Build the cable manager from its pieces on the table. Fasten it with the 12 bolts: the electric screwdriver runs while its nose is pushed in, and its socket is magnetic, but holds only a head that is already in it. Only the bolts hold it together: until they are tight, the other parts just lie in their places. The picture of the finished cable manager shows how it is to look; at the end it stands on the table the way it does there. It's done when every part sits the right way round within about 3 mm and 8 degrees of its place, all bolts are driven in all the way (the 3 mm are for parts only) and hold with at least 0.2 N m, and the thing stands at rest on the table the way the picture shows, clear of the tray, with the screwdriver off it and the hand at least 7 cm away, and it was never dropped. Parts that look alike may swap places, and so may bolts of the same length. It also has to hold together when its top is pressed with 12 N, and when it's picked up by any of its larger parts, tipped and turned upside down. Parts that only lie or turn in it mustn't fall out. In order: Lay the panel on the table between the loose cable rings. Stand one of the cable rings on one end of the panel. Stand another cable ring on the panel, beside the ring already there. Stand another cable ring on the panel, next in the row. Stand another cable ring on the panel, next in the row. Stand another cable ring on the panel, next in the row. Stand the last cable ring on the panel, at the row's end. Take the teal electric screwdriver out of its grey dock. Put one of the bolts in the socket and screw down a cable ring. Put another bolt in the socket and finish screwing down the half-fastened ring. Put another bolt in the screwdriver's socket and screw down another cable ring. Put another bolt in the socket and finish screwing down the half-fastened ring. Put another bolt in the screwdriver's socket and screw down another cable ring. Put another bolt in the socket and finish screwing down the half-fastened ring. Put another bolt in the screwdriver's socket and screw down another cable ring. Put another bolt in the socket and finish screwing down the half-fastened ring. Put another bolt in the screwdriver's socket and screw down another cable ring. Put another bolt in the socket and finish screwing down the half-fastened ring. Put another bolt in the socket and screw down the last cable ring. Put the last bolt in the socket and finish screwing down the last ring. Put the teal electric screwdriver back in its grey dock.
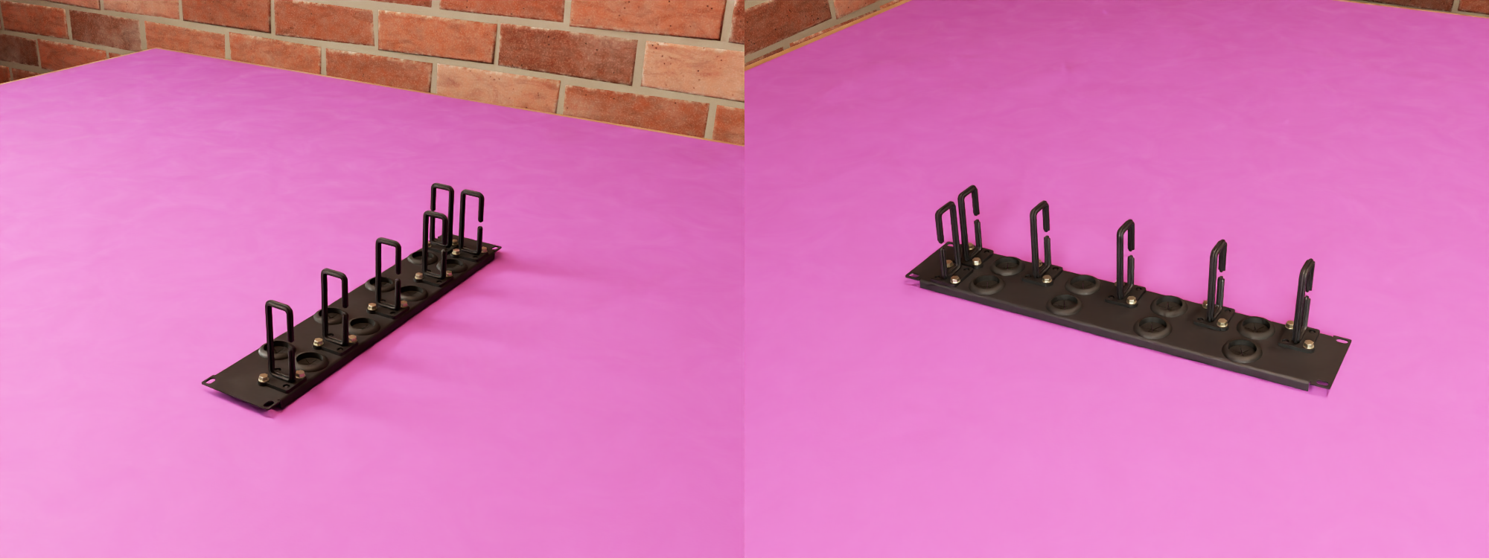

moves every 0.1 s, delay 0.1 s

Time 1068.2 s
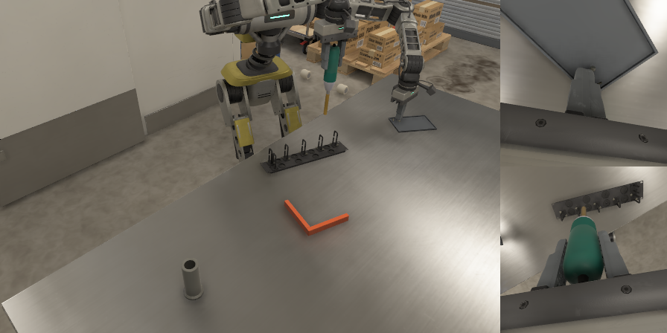C538 R562622520501600500409501459036e495588538 L645703582500600500427499431000e649626651

L499485502
L499484502
L500487502
L501492501
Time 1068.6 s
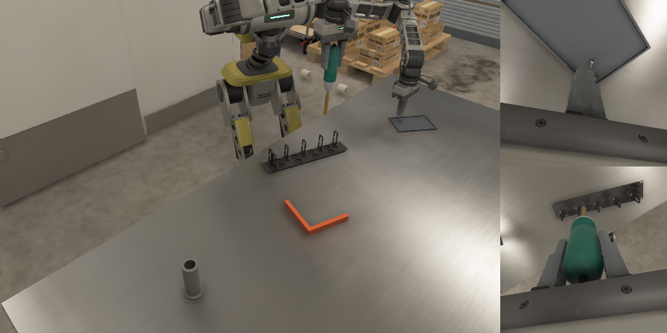C538 R562622520501600500409501459036e495588538 L645698582500600499428499431000e649625652

L501496500
L500499500
hold
hold
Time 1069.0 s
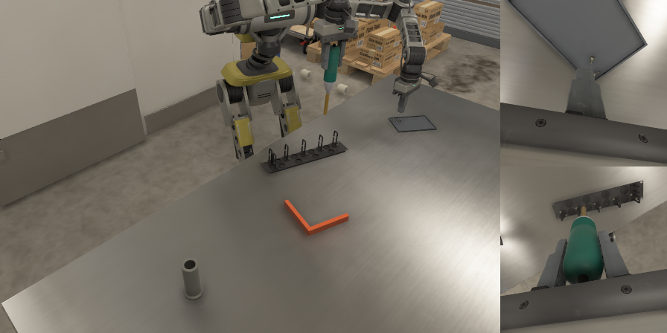C538 R562622520501600500409501459036e495588538 L645696582500600500427499431000e649624653

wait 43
L500502498
L500504495500500500514
L500509493500500500508
L499512493
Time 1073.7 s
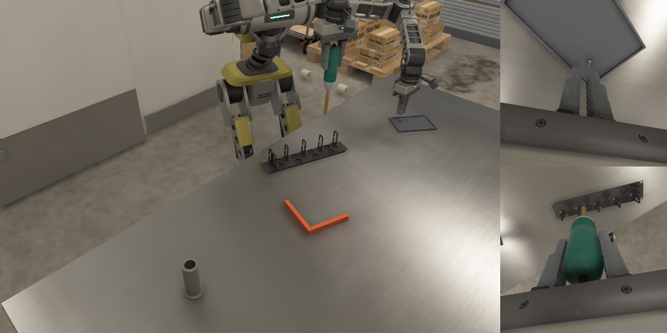C538 R562622520501600500409501459036e495588538 L646697581500600500428499431014e649625651

L500513495500500500497
L500511498
L500509500
L500507500
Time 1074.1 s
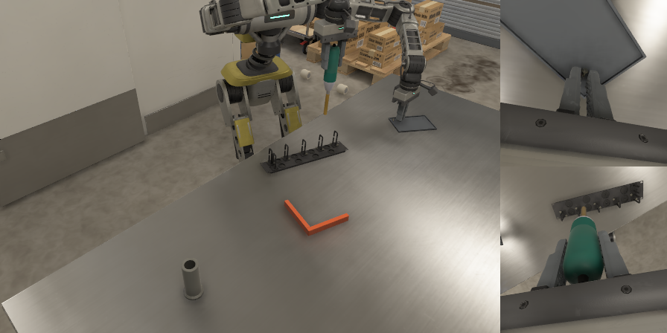C538 R562622520501600500409501459036e495588538 L646703579499600500427500431009e649627648

hold
L499501500
hold
hold
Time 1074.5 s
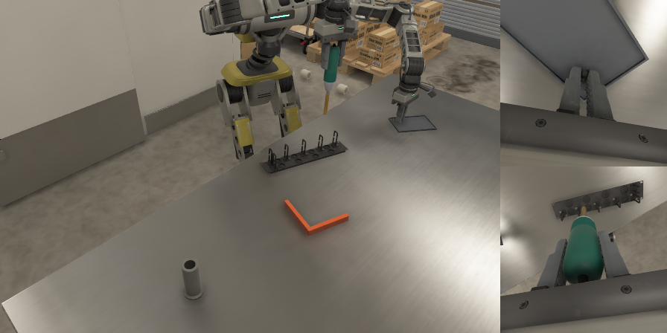C538 R562622520501600500409501459036e495588538 L645704579499600500428499431009e649627648

L500500501500500500491
hold
hold
L500500500
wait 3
L501500499
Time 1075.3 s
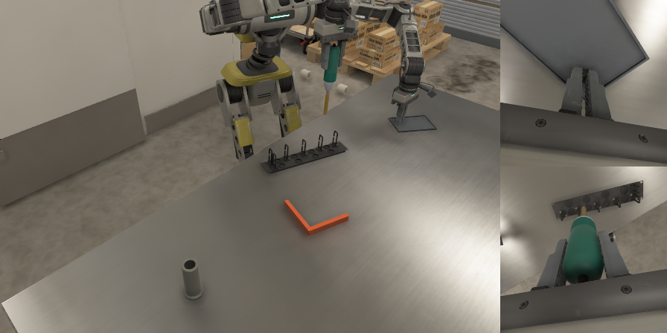C538 R562622520501600500409501459036e495588538 L645704579499600500428499431006e649627648

L502501499
L503501498
L505502497
L505502497
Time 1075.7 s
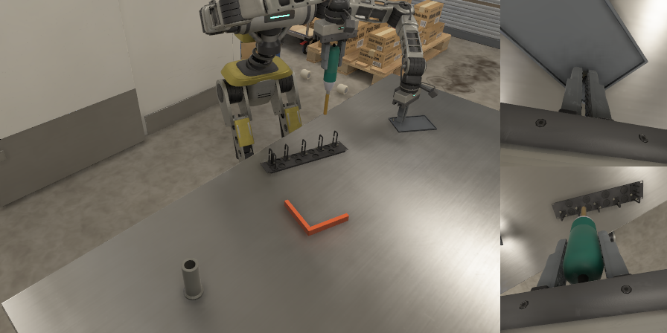C538 R562622520501600500409501459036e495588538 L646704578499600500428499431006e649628648

L503502498
L502502499
L501502500500500500514
L500502500500500500503
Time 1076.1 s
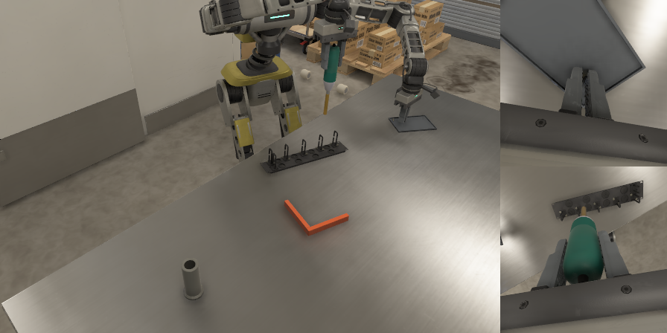C538 R562622520501600500409501459036e495588538 L647704577499600500427499431006e649628646

L500501500
hold
hold
L498499502
L496499504
